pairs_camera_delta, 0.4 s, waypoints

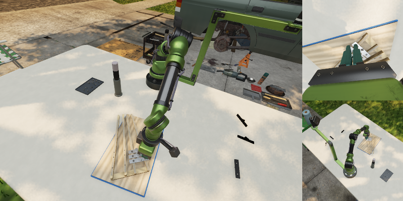R -19 211 538, -16 69 70, -37 62 -69, 10. Camera 562, 8 -72 -69

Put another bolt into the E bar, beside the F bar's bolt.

position x=+1 y=-12 z=-10
